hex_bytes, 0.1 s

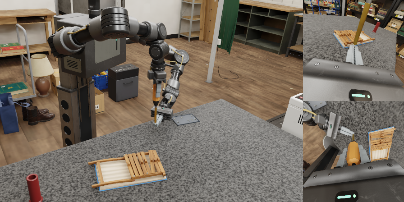R 52 553 1207, 0 100 0, 30 0 -95, 31. L 60 730 1219, -33 17 -93, -94 0 34, 2. Base. Camera 829, 2 44 90, 100 -5 0

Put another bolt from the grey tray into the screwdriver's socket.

800800800800800800FFF800800800800800800F8C800800800
